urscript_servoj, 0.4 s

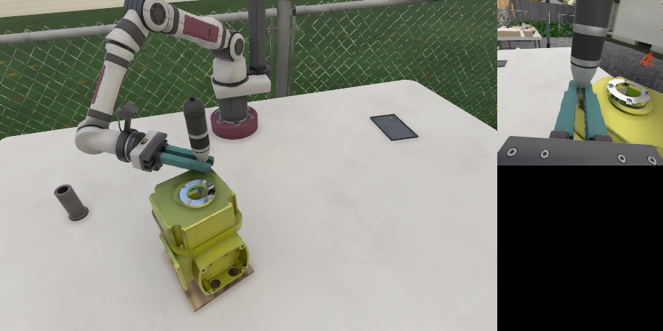R joints 46 56 82 28 119 0, 436 -126 207, 43 89 -15, 90 -43 -2, 10. Camera 866 -125 561, -74 15 -65, 22 97 -4
servoj([0.7983, 0.9833, 1.4257, 0.4908, 2.0794, -0.0035])
rq_move(224)

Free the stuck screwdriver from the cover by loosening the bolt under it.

servoj([0.7971, 0.9791, 1.4344, 0.5033, 2.0674, -0.0175])
rq_move(255)
